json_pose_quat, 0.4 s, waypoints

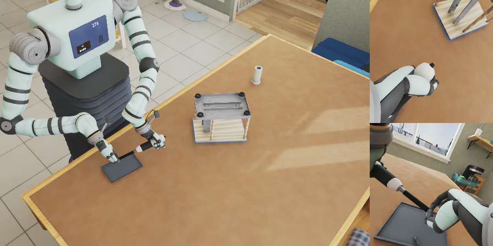R 428 -211 811, 34 31 -89, 86 -48 16, 0, tips 16 35 89, 16 44 91, 6 38 53. L 549 -76 836, 87 -22 -44, 31 -45 84, 0, tips 30 -55 85, 16 -30 60, 5 -29 59. Base. Camera 1162 -674 1892, -44 54 -72, 77 64 1
{"right": {"position": [0.428, -0.211, 0.811], "rotation": [0.046, -0.829, -0.507, -0.233], "gripper": 0.000, "thumb": [0.016, 0.035, 0.089], "index": [0.016, 0.044, 0.091], "middle": [0.006, 0.038, 0.053]}, "left": {"position": [0.549, -0.076, 0.836], "rotation": [0.352, 0.753, 0.389, 0.397], "gripper": 0.000, "thumb": [0.030, -0.055, 0.085], "index": [0.016, -0.030, 0.060], "middle": [0.005, -0.029, 0.059]}, "base": [0.000, 0.000, 0.000]}

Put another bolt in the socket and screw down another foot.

{"right": {"position": [0.426, -0.210, 0.812], "rotation": [0.165, -0.828, -0.511, -0.163], "thumb": [0.015, 0.037, 0.088], "index": [0.016, 0.041, 0.090], "middle": [0.006, 0.037, 0.055]}, "left": {"position": [0.548, -0.076, 0.837], "rotation": [0.351, 0.754, 0.390, 0.395], "thumb": [0.028, -0.064, 0.080], "index": [0.018, -0.038, 0.041], "middle": [0.004, -0.040, 0.046]}}
